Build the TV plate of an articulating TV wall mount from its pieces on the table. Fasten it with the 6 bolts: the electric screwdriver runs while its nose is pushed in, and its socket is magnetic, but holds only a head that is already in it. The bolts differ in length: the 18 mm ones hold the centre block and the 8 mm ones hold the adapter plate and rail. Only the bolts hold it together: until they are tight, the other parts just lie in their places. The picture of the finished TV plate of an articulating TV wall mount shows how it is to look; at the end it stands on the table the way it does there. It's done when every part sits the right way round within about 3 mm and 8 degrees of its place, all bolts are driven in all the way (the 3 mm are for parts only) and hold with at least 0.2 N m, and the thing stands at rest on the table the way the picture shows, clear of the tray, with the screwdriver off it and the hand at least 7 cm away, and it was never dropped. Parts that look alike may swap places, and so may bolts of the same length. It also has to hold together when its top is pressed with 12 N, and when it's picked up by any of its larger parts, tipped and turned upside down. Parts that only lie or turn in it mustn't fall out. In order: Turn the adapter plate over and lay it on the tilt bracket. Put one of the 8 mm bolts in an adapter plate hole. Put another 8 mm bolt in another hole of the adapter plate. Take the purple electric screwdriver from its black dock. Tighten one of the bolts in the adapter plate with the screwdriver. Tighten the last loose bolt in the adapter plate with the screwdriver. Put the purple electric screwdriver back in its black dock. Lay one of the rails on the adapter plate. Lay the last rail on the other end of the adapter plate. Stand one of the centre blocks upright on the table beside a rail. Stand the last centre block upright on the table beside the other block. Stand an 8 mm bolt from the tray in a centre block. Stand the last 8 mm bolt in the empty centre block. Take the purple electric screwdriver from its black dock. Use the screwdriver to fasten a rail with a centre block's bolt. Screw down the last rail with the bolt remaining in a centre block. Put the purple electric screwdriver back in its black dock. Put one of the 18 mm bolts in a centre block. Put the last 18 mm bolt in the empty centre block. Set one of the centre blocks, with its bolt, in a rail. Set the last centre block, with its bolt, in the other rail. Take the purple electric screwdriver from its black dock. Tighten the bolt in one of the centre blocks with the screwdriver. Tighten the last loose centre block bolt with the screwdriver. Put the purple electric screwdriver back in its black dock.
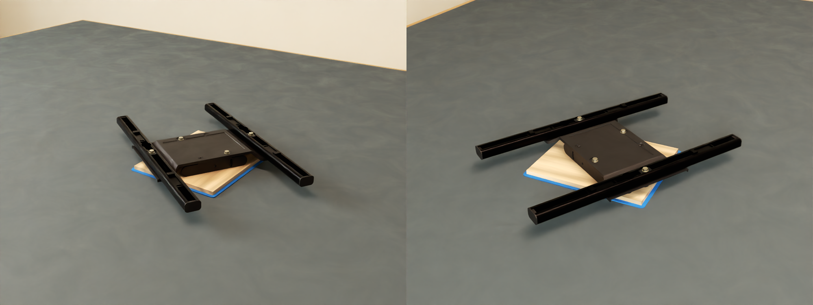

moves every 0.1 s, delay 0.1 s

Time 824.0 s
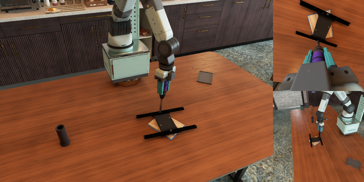C536 R531644442497600499429497429037e498520477

R501504502
R500503501
hold
hold
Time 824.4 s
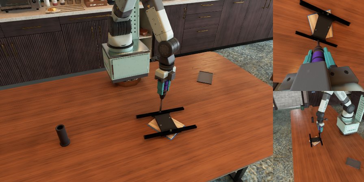C536 R532645442497600498429497429037e499521477

R500503501
hold
R500503500
hold
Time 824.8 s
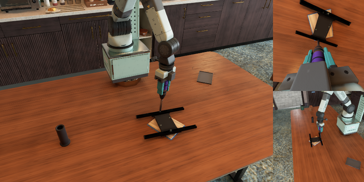C536 R532645443497600499429497429037e498521477

hold
hold
Re505501501
hold
